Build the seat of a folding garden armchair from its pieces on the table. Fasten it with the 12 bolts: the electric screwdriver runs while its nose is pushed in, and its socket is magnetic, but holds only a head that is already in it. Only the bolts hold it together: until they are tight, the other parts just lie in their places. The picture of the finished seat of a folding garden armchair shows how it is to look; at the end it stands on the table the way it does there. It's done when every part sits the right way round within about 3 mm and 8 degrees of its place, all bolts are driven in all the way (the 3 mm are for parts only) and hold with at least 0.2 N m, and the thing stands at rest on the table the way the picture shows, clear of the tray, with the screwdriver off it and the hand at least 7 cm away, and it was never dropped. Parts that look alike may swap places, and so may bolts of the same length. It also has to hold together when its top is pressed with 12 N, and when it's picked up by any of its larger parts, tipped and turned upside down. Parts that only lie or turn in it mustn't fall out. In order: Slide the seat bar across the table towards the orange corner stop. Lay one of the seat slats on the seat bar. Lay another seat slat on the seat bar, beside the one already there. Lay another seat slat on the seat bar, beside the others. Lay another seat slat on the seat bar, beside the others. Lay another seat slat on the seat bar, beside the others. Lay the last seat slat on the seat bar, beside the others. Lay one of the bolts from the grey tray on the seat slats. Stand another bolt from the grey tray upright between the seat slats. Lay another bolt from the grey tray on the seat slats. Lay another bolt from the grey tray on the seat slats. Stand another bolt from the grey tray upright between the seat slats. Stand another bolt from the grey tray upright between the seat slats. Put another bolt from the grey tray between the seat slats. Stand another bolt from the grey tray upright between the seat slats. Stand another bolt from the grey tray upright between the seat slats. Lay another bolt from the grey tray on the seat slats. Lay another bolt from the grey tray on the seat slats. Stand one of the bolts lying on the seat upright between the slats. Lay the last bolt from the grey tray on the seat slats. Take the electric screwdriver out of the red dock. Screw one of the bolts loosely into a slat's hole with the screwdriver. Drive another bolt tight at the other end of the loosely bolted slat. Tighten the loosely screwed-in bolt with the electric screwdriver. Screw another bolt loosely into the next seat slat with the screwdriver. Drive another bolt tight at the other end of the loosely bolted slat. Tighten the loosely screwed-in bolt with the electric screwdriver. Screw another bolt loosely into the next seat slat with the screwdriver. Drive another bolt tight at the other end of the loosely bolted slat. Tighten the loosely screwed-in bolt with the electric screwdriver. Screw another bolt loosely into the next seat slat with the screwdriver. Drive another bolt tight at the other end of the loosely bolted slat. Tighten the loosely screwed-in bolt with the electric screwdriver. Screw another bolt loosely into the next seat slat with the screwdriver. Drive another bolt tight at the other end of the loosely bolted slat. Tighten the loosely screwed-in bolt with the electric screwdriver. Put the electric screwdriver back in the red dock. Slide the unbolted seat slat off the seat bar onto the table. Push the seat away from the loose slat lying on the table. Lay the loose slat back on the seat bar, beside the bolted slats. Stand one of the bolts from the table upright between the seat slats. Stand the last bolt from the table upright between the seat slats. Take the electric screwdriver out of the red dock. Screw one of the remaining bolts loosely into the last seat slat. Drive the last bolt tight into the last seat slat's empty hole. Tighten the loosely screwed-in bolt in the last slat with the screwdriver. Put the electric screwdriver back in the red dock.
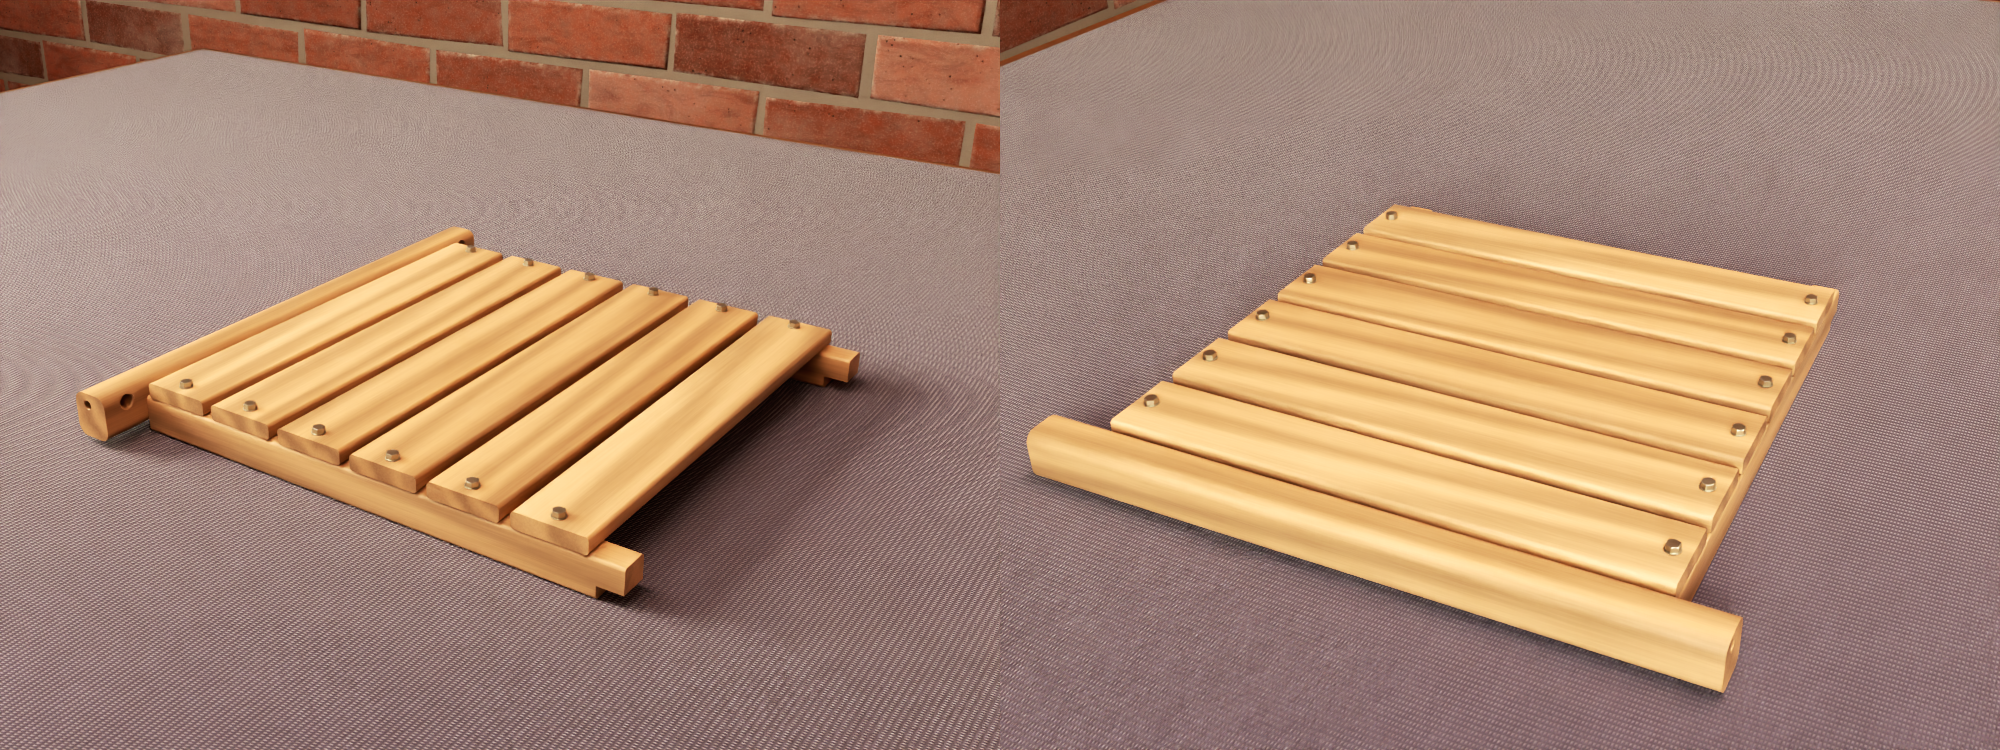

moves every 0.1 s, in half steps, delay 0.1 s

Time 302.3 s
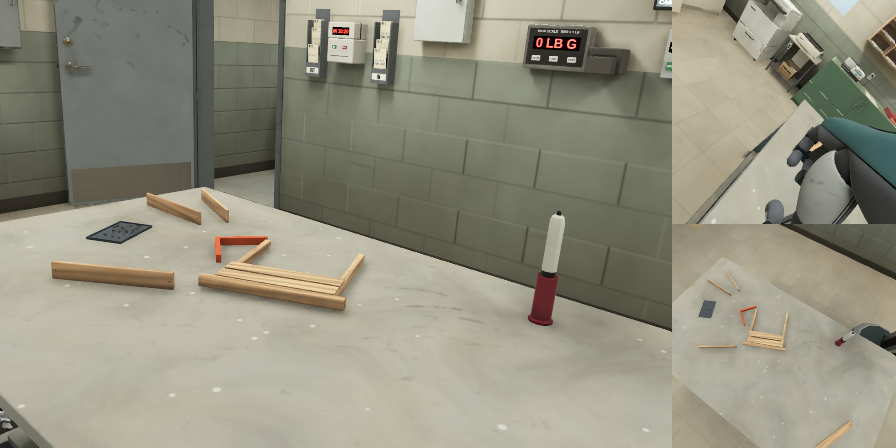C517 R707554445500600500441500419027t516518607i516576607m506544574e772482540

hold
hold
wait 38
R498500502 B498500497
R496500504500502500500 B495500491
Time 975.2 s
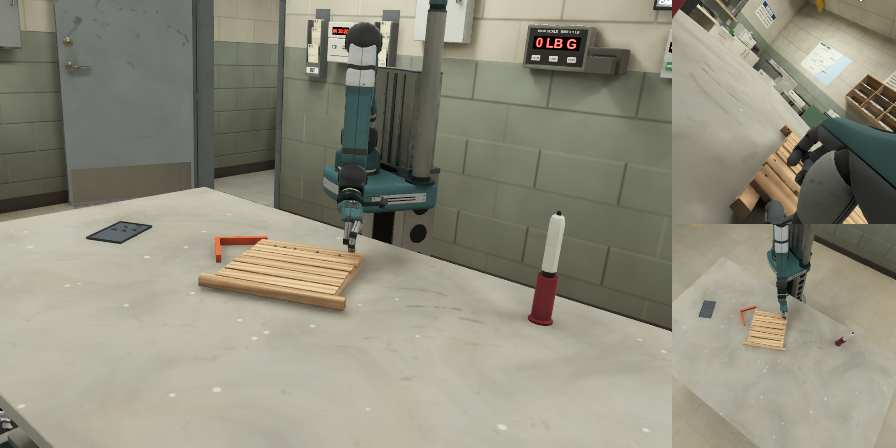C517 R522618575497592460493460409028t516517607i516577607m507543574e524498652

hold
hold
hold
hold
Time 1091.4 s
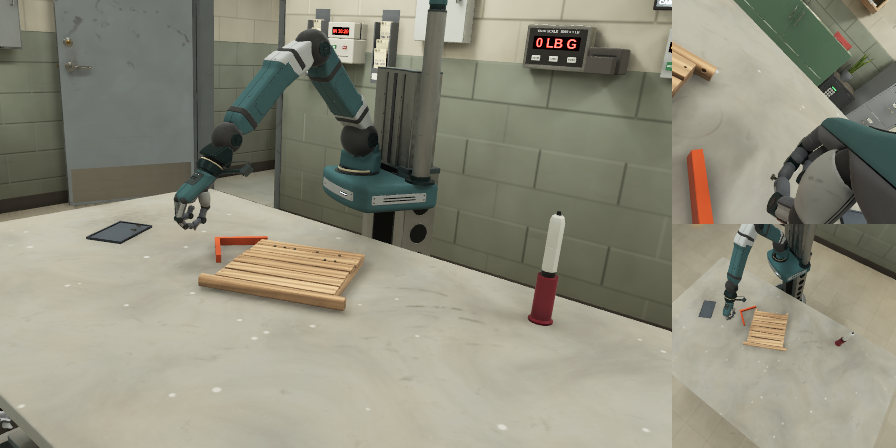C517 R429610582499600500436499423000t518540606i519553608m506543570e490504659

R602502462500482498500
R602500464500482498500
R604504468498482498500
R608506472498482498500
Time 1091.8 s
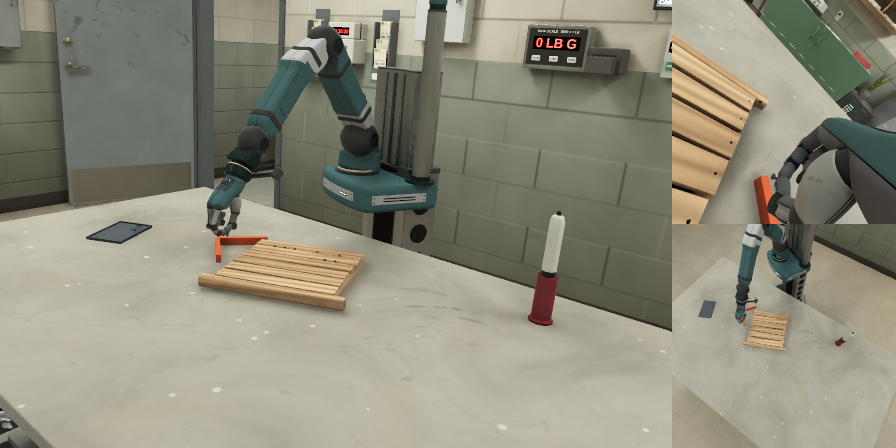C517 R450611574499600500446500416000t518540606i519553608m506543570e498501657

R612502479500482498500
R612500483500482496500
R612500487500482496500
R610502487500482498500
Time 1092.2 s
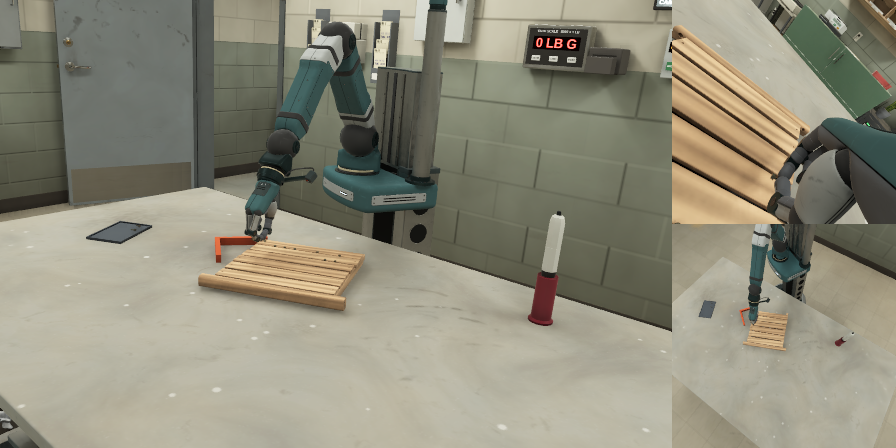C517 R472611570501600500457500410000t518541606i519553608m506543570e507498656

R608502484500480498500
R600508486500482498500
R582520488500486498500
R558530494500490498500
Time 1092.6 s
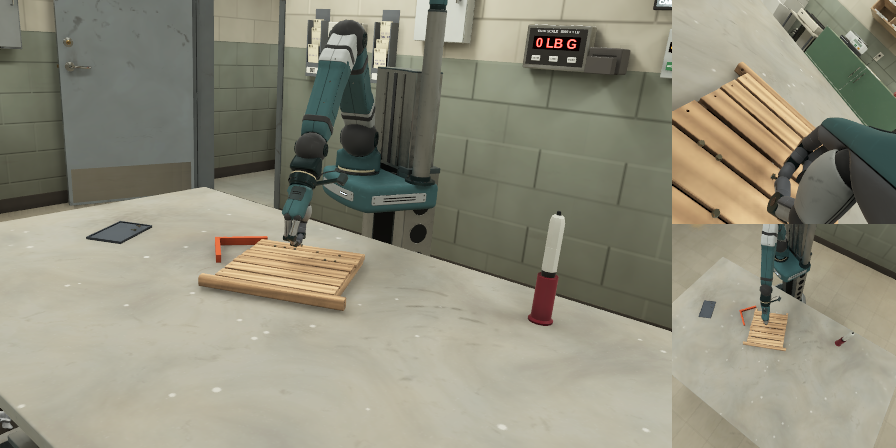C517 R492612568501600500470500405000t518541606i519553608m506543570e514497656

R532526496
R514518498
R506510496
R502508496
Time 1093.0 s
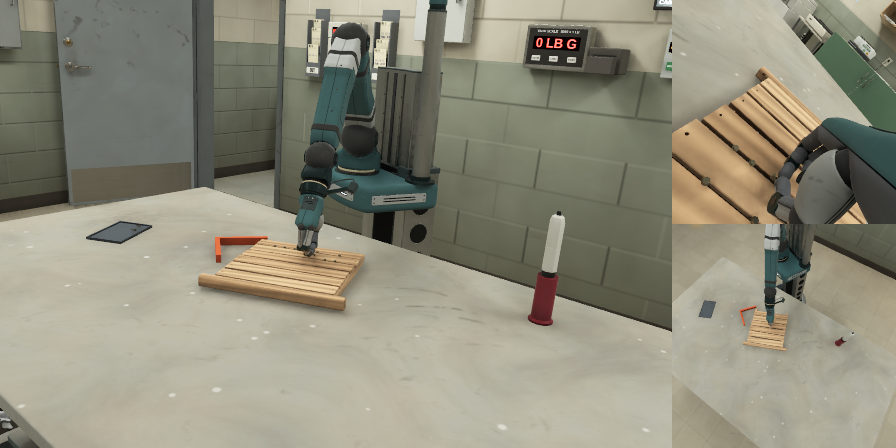C517 R498617567502600500473500404000t518541606i519553608m506543570e516499652

hold
R498502498
hold
hold
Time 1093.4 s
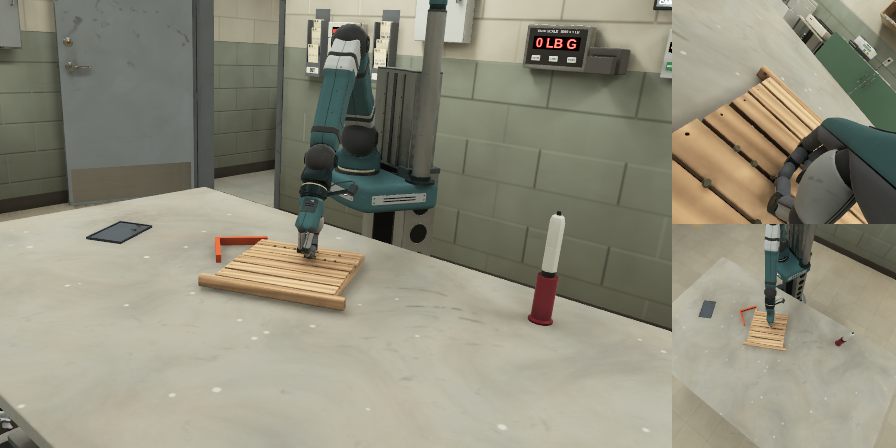C517 R498618566502600500473500404000t518541606i519553608m506543570e516499652

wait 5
Ri500499500
Rt500499500i500501500
R502498502t500497500i500503500
Rt500495500i499505500
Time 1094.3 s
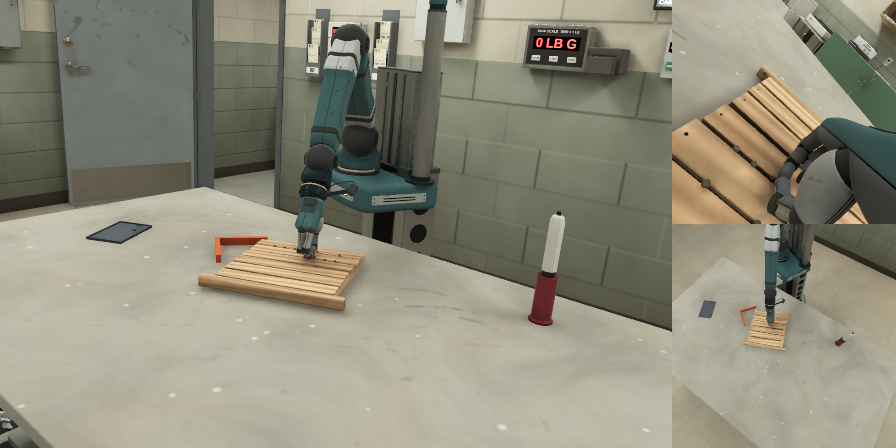C517 R498618566502600500473500404000t518540606i519554608m506543570e516499652

Rt500494500i499506500m500500502
Rm500500503
Rm500500503
Rt500499501m500500502
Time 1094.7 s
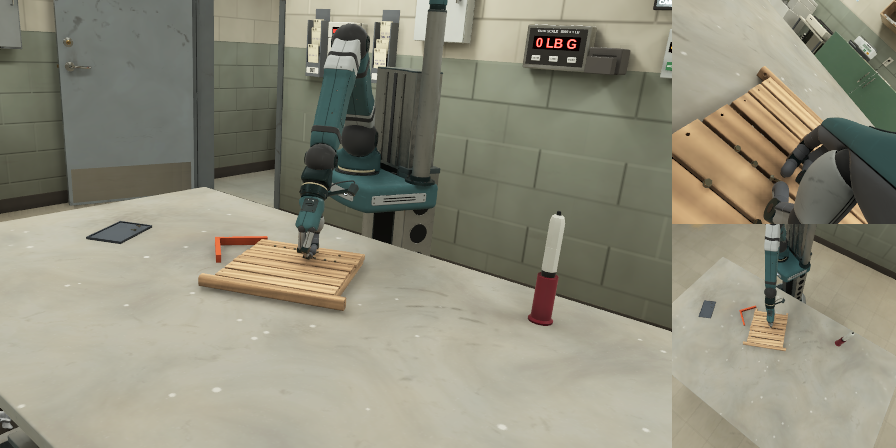C517 R498618567502600500473500404002t518534606i518560608m506543572e516499652

Rm500500502
hold
R498488500
R494468498500502500500
R470460504500506500500
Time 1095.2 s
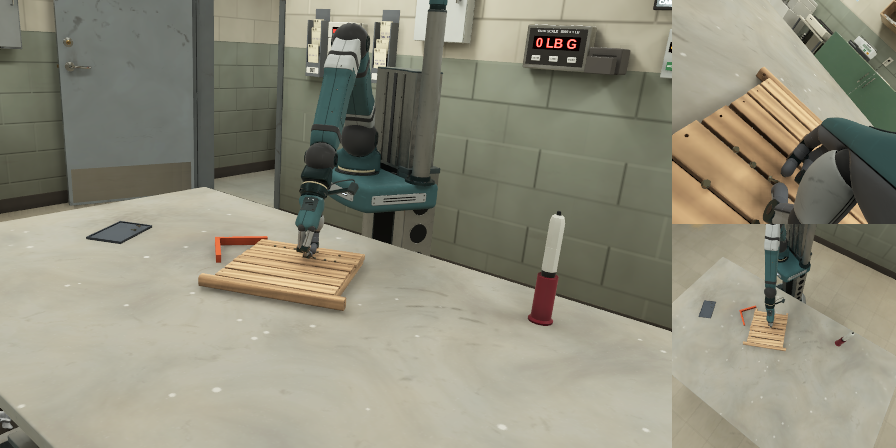C517 R498616567502600500472500404003t518534607i518560608m506543574e516499652

R436470514500512502500
R412486520500516502500
R402494522502516502500
R396498522502518502500
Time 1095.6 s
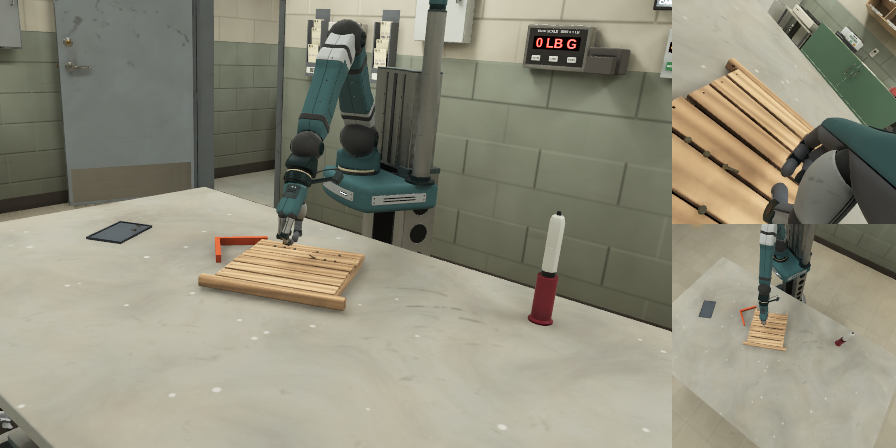C517 R482611570501600500463500407003t518534607i518560608m506543574e511497657

R392498520500518502500
R394496522500516504500
R398490524502516504500
R400490528502516502500
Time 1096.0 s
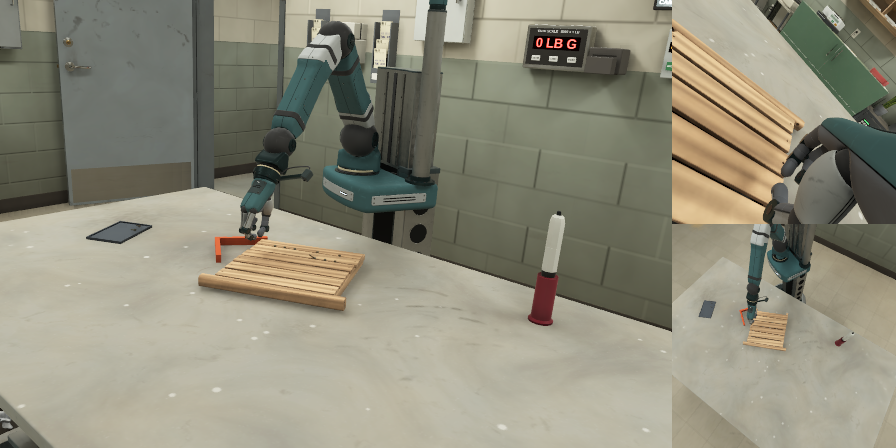C517 R464610573500600500453500412003t518534607i518560608m506543574e506498657

R402492534500516502500
R404498540500516502500
R406498544500516502500
R406500548502516502500
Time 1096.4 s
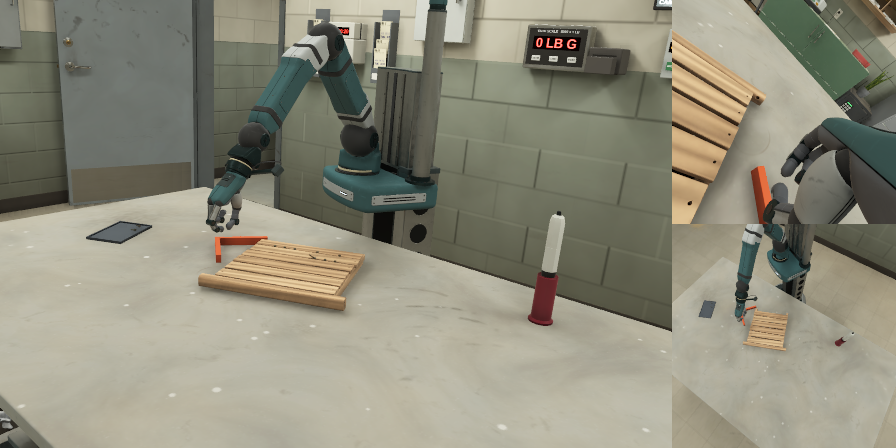C517 R442609581499600501442500419003t518534607i518560608m506543574e497500660

R408500552502516502500
R408502556502516502500
R406498554502516504500
R408502556502516504500
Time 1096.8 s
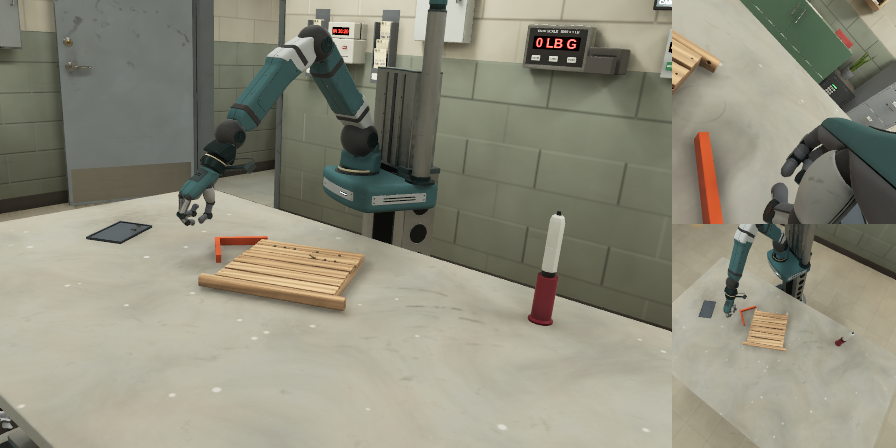C517 R426609590498600503434501425003t518534607i518560608m506543574e492501662

R410506560502516502500
R414510562502516502500
R418508562502514502500
R420508562502514502500
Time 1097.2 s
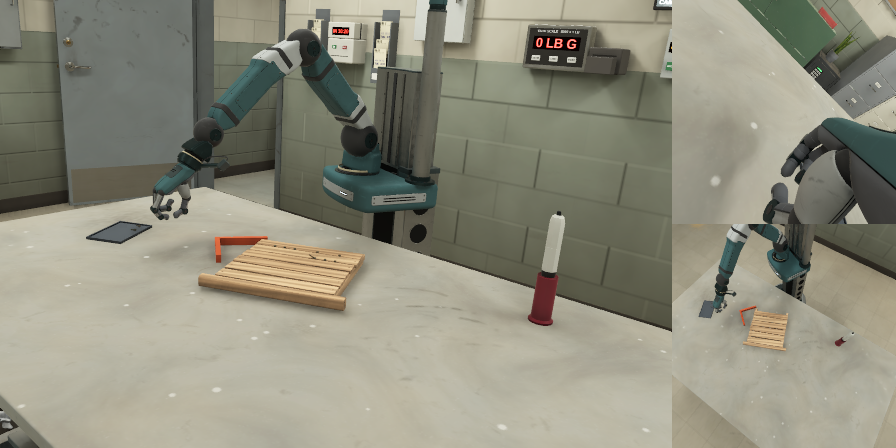C517 R408610601498600504426501433003t518534607i518560608m506543574e484504665

R418506566502514502500
R420510566502514502500
R420514560500514502500
R426526550500512502500
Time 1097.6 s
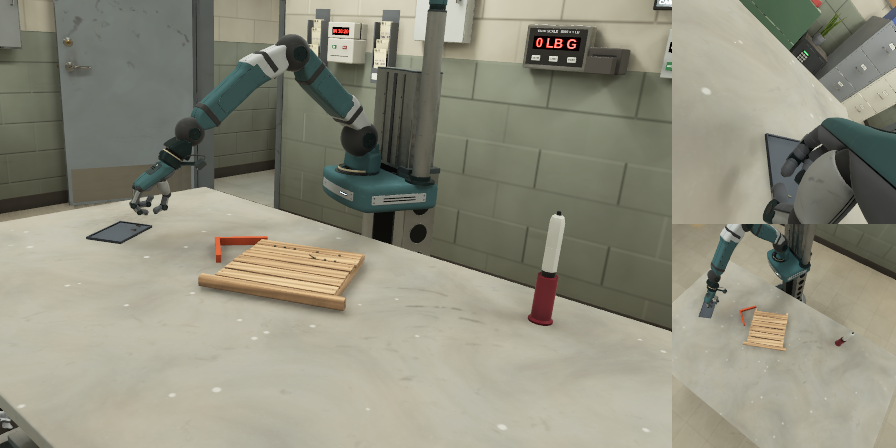C517 R392612614497600506419501441003t518534607i518560608m506543574e477508668

R434540538500510502500
R450542526500506502500
R466534518500504502500
R482518512
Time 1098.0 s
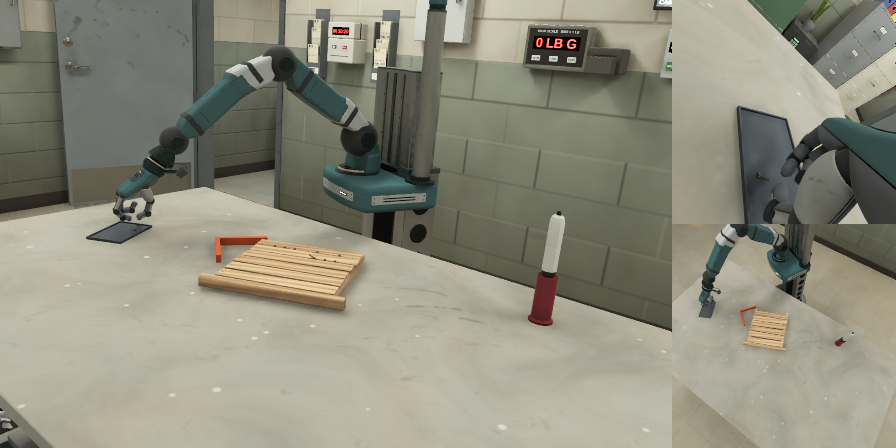C517 R379620621497600506416501446003t518534607i518560608m506543574e467517670

R492506506
R498502502500500500500
hold
hold
Rt500501500i500499500
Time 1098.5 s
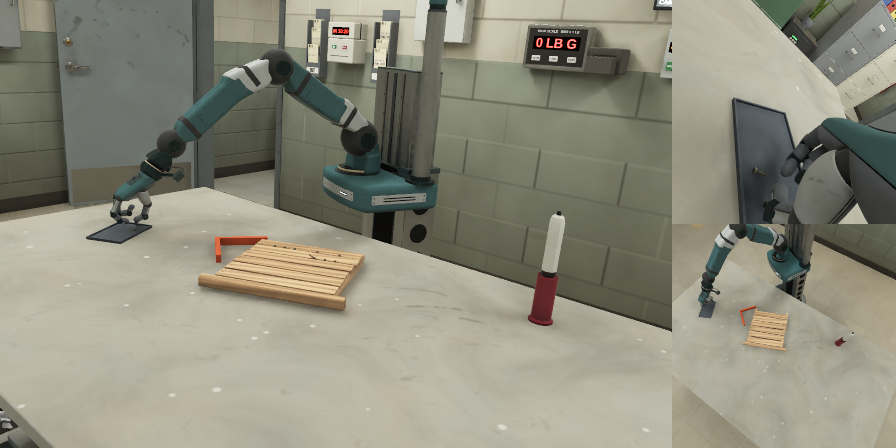C517 R378621622497600506415501447003t518534607i518560608m506543574e467518670

Rt500503499i500498499
Rt501509495i502492496m500500498
R498498500t502515491i503486492m500500497
Rt502516490i503485491m500500497
R500500500t501511494i502490495m500500497
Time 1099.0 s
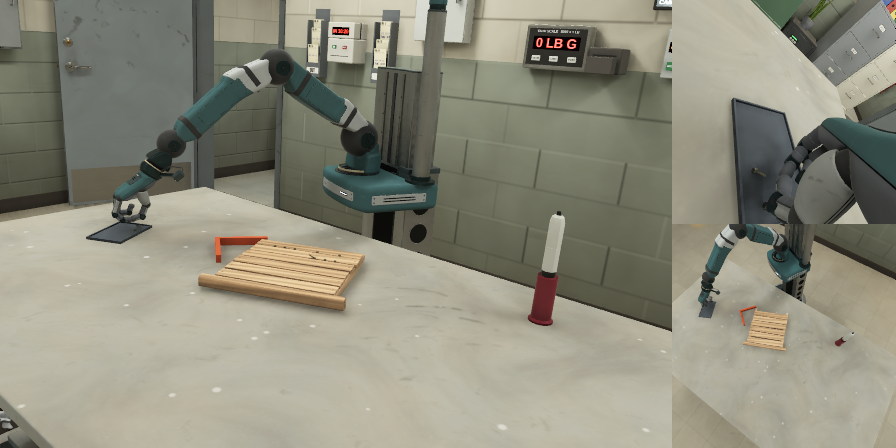C517 R378621622497600506415500447000t519541603i520553604m506543572e467518670

Rt499495503i499505504m500500502
hold
Rm500500502
Rm500500502
Rt500499501
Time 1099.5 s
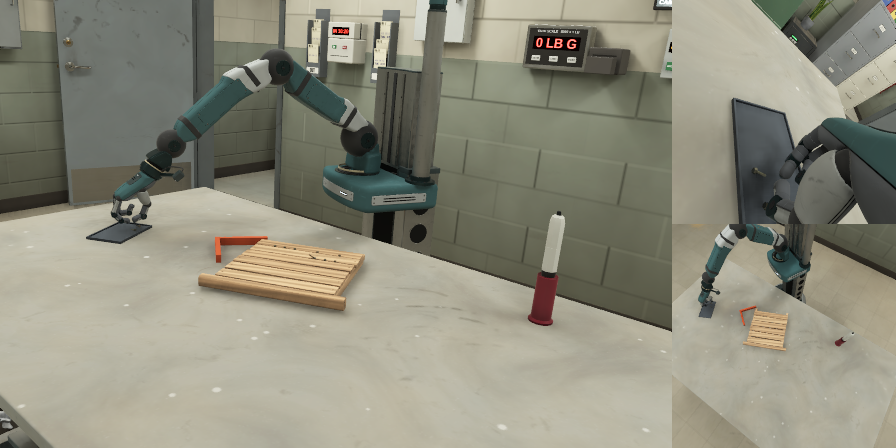C517 R378621622497600506415500447000t517537606i519557608m506543574e467518670

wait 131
R502502494
R510508482498496502500
R516514476
R514518484498496502500
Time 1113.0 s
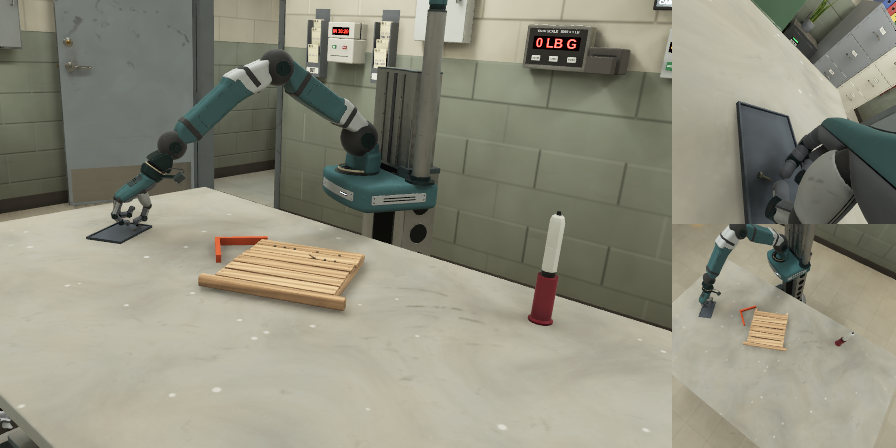C517 R379622619496600506416499445000t518536606i519558608m506543575e467518669

R506516492
R502512496
R502508498
hold
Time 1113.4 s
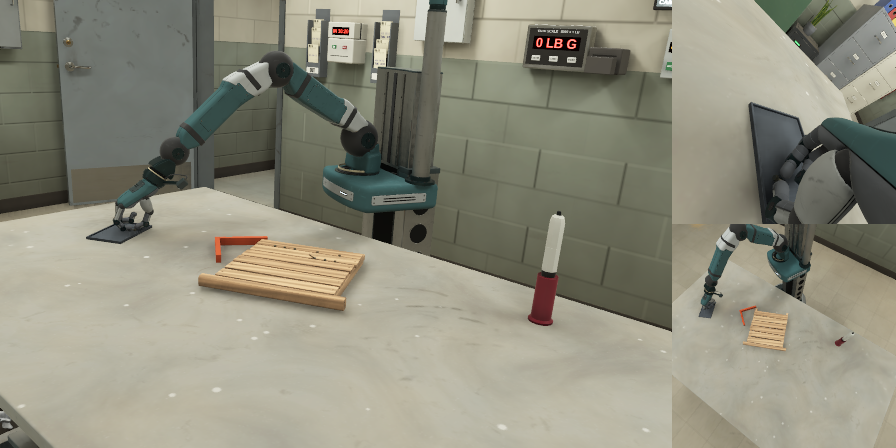C517 R380625617495600505417499444000t518536606i519558608m506543575e467519668

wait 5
R500504500
R500506500i499500501
R500508502
Rt500499500
R500508502
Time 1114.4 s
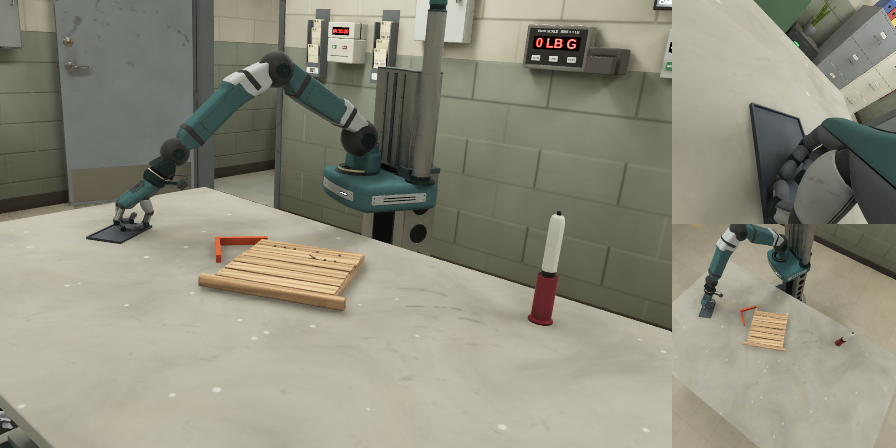C517 R381625617495600505417498445000t518537606i518557607m506543575e466519667

hold
Ri499501502
Rt500504500i500496501
hold
Rt500504500i500496500
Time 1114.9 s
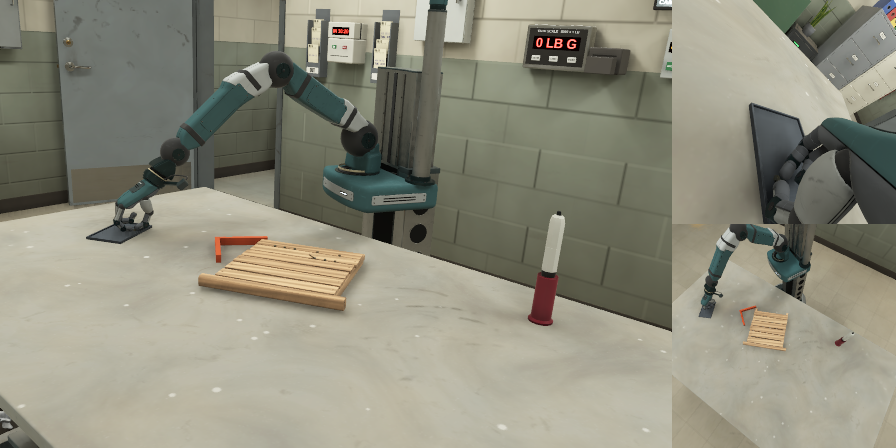C517 R380625617494600505417498445000t517538606i519555608m506543575e466519667

Rt500503500i500496500
Rt500499500i500500501
Rt500501499i500498500m500500499
Rt501503497i501497498m500500497
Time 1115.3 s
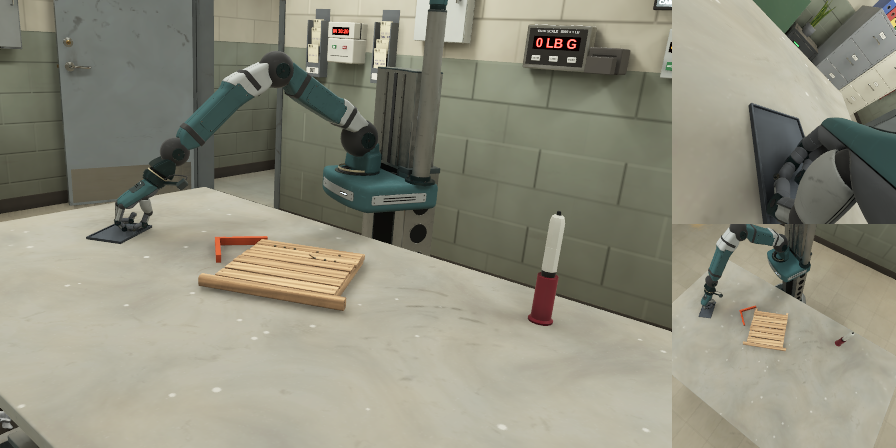C517 R380625617494600505417498445000t517539606i519553608m507543575e466520667

Rt501504497i501496498
Rm500500497
Rt500504498m500500497
Rt500503499i500498500m500500497
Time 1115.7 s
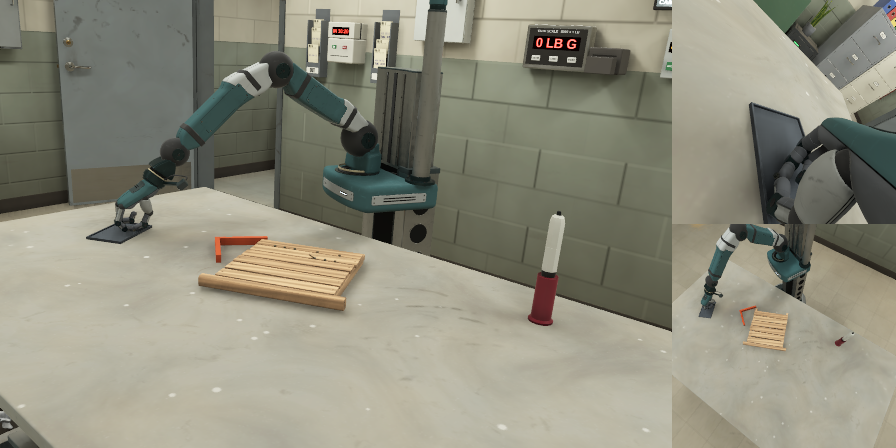C517 R380625617495600505417498445000t518540605i519553607m507543571e466520667

Rm500500497
Rm500500497
hold
Rm500501498
Rm500501499
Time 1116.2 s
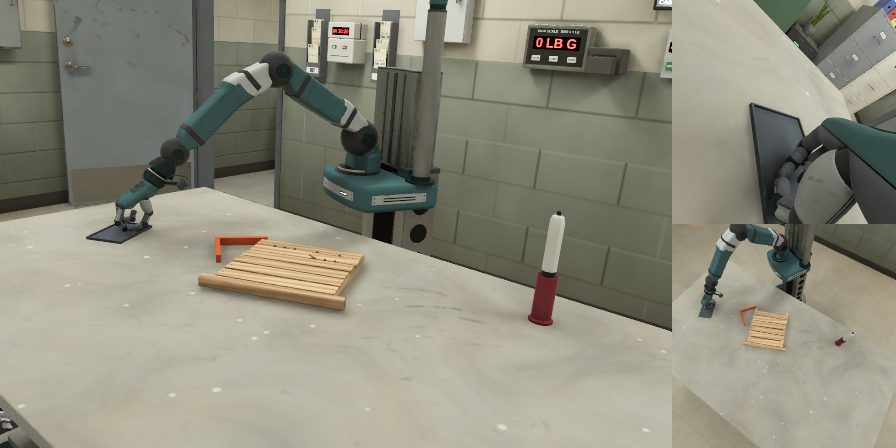C517 R380625617495600505417498445000t518540606i519553607m507543567e466520667

R500502502
R500498502
R500492502
R498488500i500497499
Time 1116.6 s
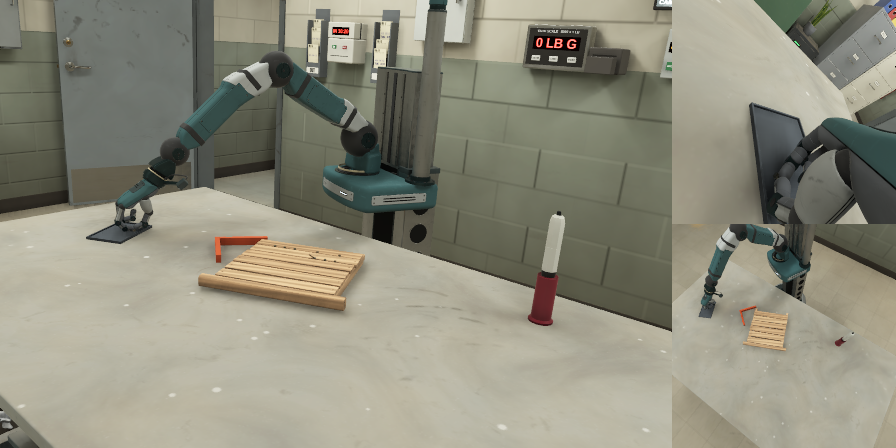C517 R381625617495600505417499445000t518540606i519553607m507544566e467519667

R498482500
R500480500500500500500t500503498i501496498
R500486502t500504498m500500499
R500494502m500501498
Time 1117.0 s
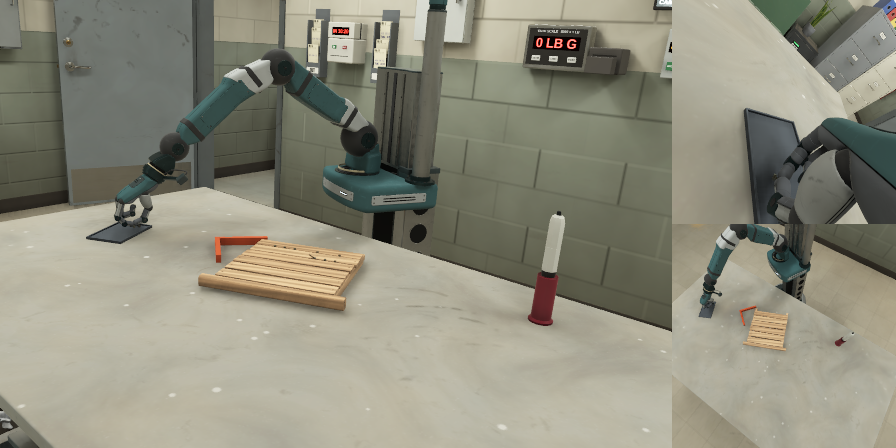C517 R381621617495600505417499445000t518540606i519553608m507544566e468517668

hold
Rm500501498
hold
Ri501495497
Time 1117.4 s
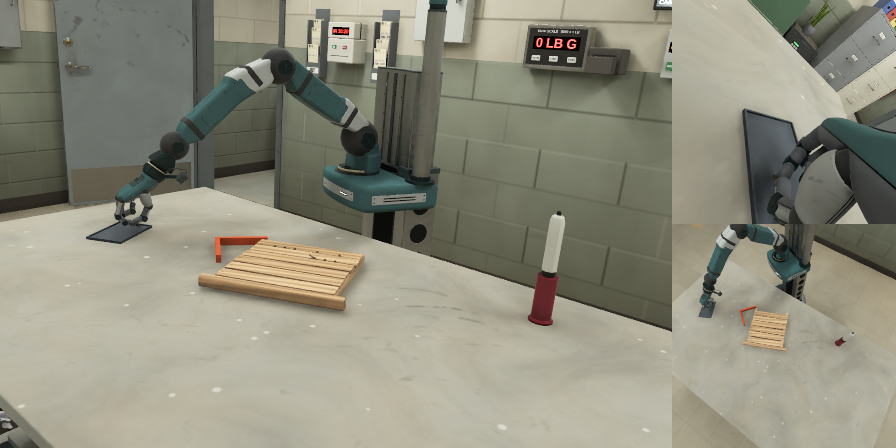C517 R380621618495600505417499445000t518540606i519553608m507545564e468517668

hold
R500488500t500503499i500496498
R502466498t501502499i500497498
R516454488500498500500m500499501
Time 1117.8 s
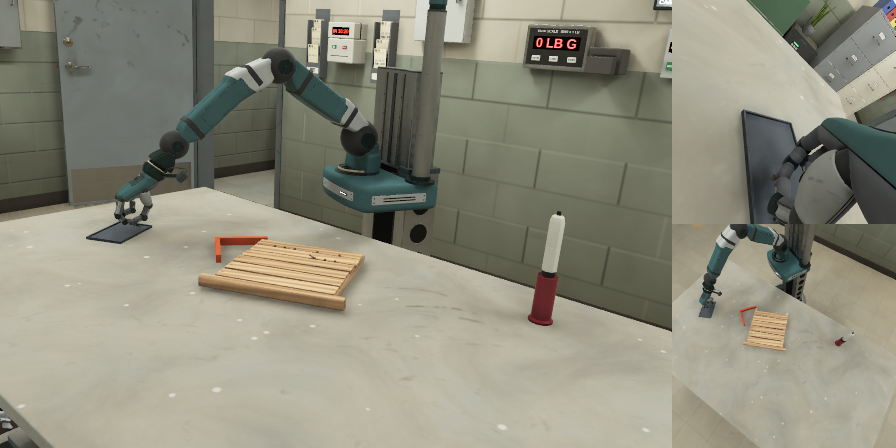C517 R380620618495600505417499445000t517540606i519553608m507545563e468517668

R538456470500494498500t501501500i501498499m500499502
R558468454498490498500t500501500i500498499m500499503
R572480444498488498500m500499503
R580490444498488498500m500500503
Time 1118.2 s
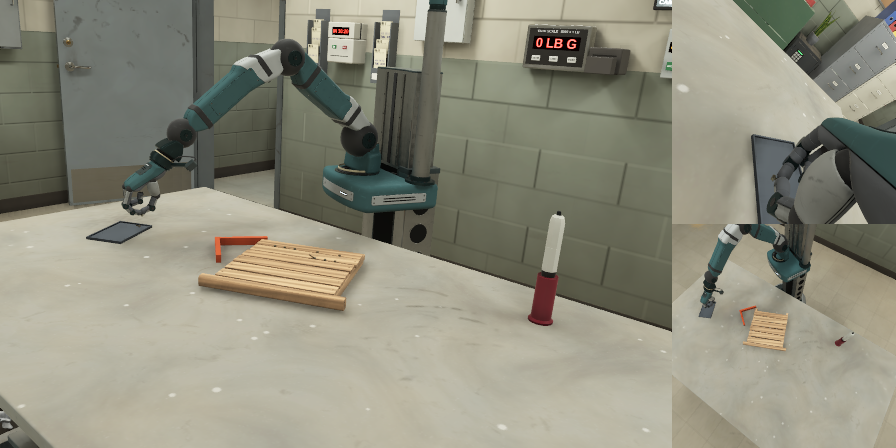C517 R389612611495600504420499441000t518540606i519553608m507544565e474511668

R584492442498488498500
R586494444498486498500m500500502
R586496444498486498500i500499499
R586498444498486496500m500500502
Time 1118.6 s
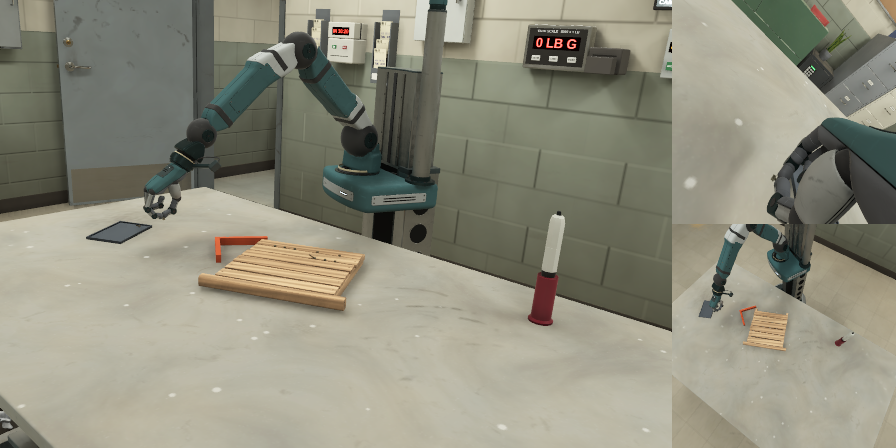C517 R406610600496600502426498433000t518540606i519553608m507544568e482506665

R588498444498486496500
R590496448498486496500
R592498452498486496500t500500501
R594500454498486496500t500500501
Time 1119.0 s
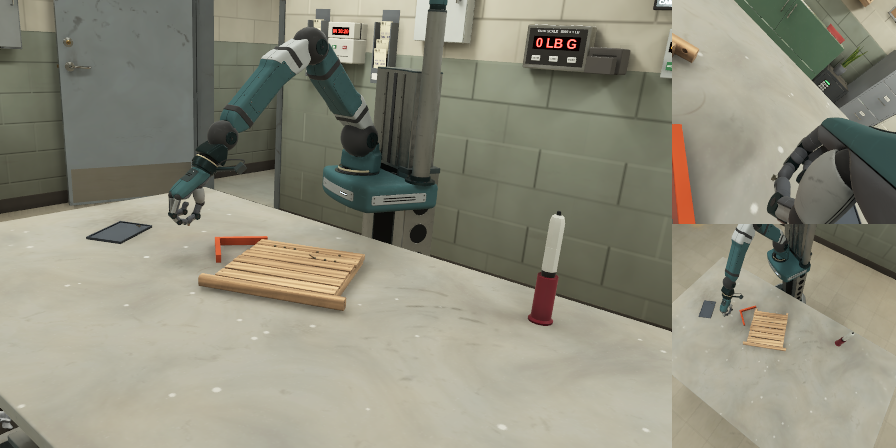C517 R424610589498600501432499426000t518540606i519553608m507544570e489503662

R598502456498486496500t499500500
R598502460498486496500t500500499
R596500464498486496500t500501499i500498499
R596500468498486496500
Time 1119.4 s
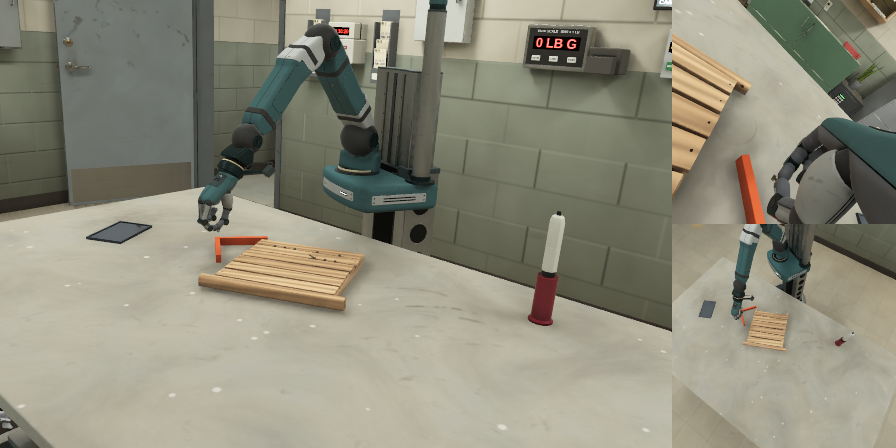C517 R446610580500600499441499419000t517539606i519553608m507544570e498499660

R598498468498484496500
R598498470500484496500
R600500474500484496500
R602502478498484496500
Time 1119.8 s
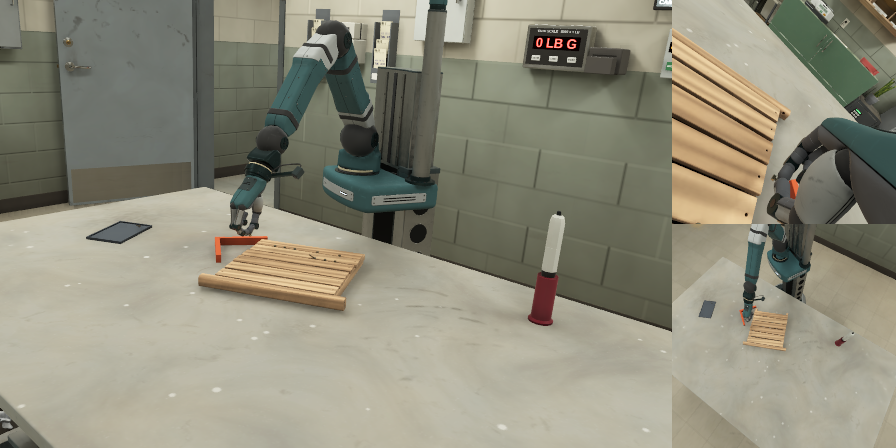C517 R463610575502600499449500414000t517539606i519552608m507544570e504498659

R602504478498484496500
R586514480500488496500
R562526484500492496500
R536532490500494498500
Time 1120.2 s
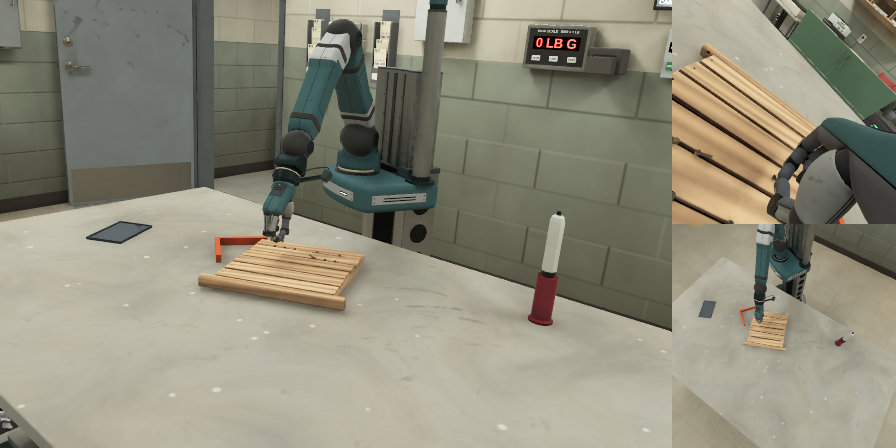C517 R481612571504600499458501409000t517539606i519552608m507544570e510496658

R516526496
R504516498
R502510500
R500508500
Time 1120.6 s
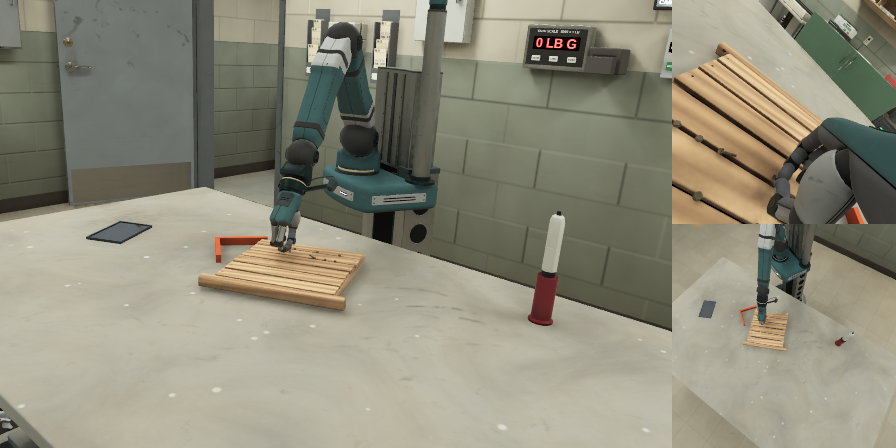C517 R484617571504600499460501409000t517539606i519552608m507544570e511499654

R500508500
hold
hold
hold
